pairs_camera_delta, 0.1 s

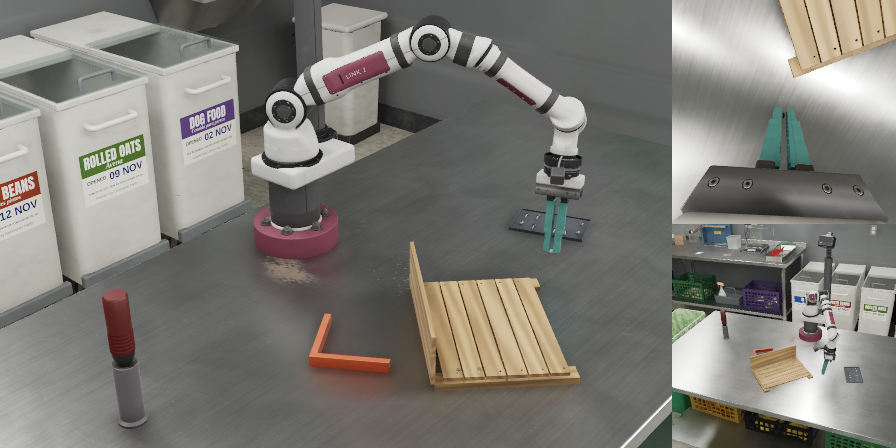R 402 40 1870, -6 96 29, -92 -16 36, 6. Camera 952, -3 -89 -45

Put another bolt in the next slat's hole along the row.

position x=-23 y=+19 z=-53 rotation rx=-8.9 ry=-1.2 rz=+4.1 grip=-6
